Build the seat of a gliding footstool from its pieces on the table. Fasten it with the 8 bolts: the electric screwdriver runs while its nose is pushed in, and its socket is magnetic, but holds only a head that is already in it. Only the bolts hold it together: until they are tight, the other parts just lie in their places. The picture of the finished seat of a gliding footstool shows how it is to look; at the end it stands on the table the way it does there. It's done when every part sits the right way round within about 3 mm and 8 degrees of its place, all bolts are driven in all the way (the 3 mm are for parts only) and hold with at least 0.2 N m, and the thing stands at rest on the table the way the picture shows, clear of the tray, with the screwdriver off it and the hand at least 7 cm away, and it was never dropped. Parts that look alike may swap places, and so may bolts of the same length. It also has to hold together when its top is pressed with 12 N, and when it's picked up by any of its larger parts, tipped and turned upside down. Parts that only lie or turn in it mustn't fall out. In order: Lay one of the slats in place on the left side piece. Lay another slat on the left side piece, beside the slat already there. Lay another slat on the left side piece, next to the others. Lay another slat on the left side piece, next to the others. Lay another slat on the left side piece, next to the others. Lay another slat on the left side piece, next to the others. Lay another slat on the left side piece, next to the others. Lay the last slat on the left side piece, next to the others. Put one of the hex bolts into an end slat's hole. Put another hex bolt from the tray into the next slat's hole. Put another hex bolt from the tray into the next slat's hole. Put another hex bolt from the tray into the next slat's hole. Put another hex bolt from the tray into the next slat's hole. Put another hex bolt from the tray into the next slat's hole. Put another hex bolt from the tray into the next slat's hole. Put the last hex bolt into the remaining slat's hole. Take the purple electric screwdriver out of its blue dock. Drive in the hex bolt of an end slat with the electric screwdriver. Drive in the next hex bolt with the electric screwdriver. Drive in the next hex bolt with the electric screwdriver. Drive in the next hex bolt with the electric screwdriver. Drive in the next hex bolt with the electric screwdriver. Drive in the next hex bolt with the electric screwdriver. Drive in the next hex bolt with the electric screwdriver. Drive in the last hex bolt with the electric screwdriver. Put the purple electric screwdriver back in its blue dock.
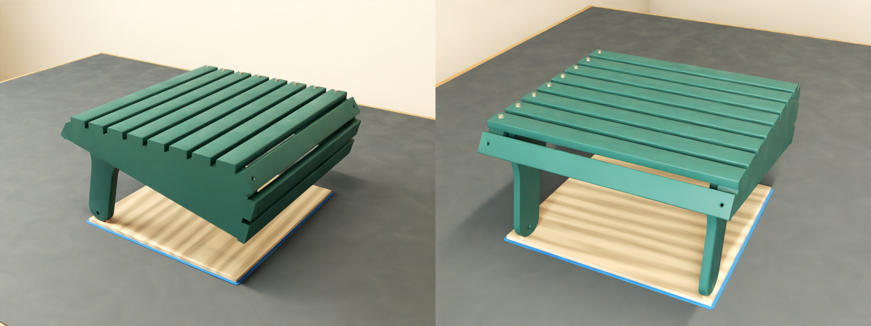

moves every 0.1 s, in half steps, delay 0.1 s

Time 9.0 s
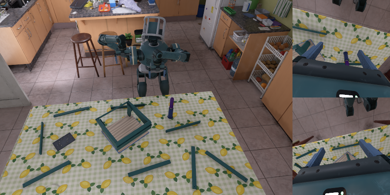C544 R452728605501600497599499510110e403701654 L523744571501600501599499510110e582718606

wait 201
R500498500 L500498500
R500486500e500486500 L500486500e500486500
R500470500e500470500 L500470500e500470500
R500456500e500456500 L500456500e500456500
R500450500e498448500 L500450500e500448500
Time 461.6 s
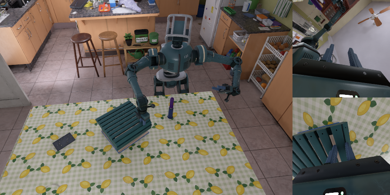C544 R494774473498600498563499423026e471709544 L633742532410460482542430443046e699739611

R500500500
hold
hold
hold
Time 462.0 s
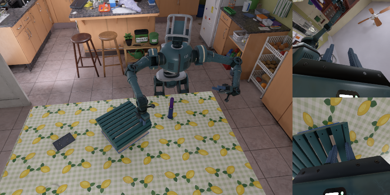C544 R494774474498600498563499423026e471709544 L633742532410460482542430443046e699739611

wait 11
R500500500500500500515
R500500500500500500504
R500494500
R500482502
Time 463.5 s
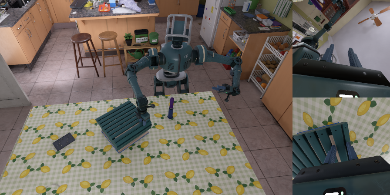C544 R494774474499600498563499423030e471709544 L633742532410460482542430443046e699739611

R500478502
hold
R500498498500500500478
R500502498
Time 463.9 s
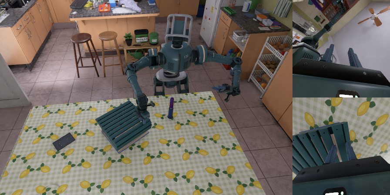C544 R494771474498600498563499423025e471708545 L633742532410460482542430443046e699739611

hold
hold
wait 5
R500502500
R500504500
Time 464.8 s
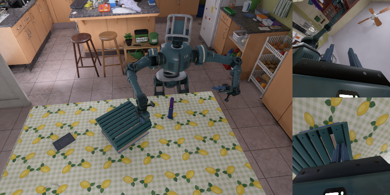C544 R494771474498600498563499423005e471708545 L633742532410460482542430443046e699739611

R500506500
R500508500
R500508500
R500508500
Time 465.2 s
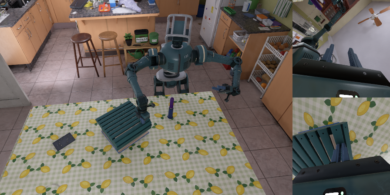C544 R494772474499600498563499423005e471708545 L633742532410460482542430443046e699739611

hold
R498508501
R495508503
hold
R493508504
R493508504
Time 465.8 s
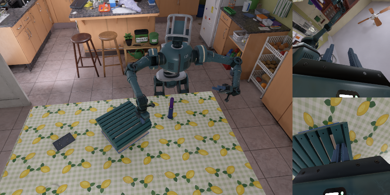C544 R494772474499600497563499423005e471708545 L633742532410460482542430443046e699739611

R493508504
R497506503
hold
R497506503
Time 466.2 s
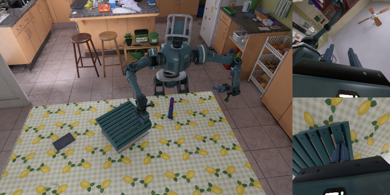C544 R493772474499600497563499423005e470708545 L633742532410460482542430443046e699739611

hold
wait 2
Re484544500
hold
hold
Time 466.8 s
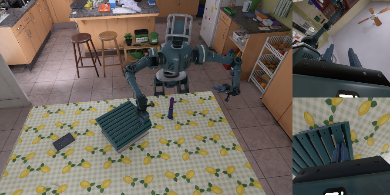C544 R493772475499600497563499423005e468712545 L633742532410460482542430443046e699739611

hold
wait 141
R495506503
R493506504
R492506506
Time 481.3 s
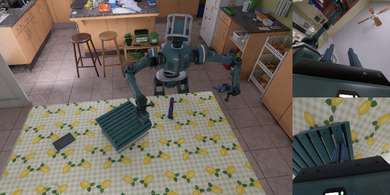C544 R493772475499600497563499423005e467714546 L633742532410460482542430443046e699739611

R492506506
R495506503
R500506498
R503506497
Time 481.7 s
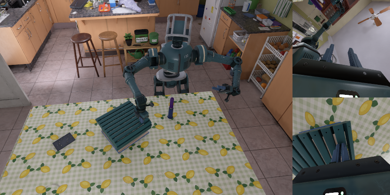C544 R492772475499600497563499423005e466714546 L633742532410460482542430443046e699739611

R503504495
R501490494 L496496501497504495500
R499474496498502500540 L490490506492506490500
R488466499497514495540 L484482515485510484500
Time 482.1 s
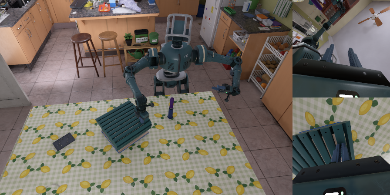C544 R492772475498600498563500423005e468713546 L633742532409461484541429443046e699739611

R475470502496530493540 L479476522480516479500
R460480503494544488540 L472470524477522476500
R451488507493556484540 L469468526475524474500
R445494508494562482540 L472470524477522476500
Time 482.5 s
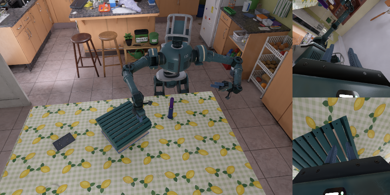C544 R487766475503600495546494411034e463712549 L628736537403474499523416450046e699737609

R445498508496562483537 L477474521480518481500
R444502510496560483500 L484480515485514486500
R444504512496560483500 L490486510490510490500
R444502512496560481500 L492492506495506495500
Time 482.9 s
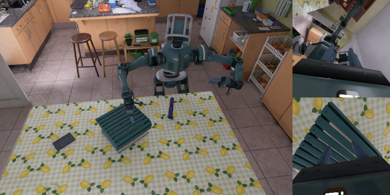C544 R475765476512598487500487401070e453714557 L623730541402490515504408462046e699735605

R446500512497560479500
R446500512497560479500
R444500512499560479500
R446506512499556479500e475506539
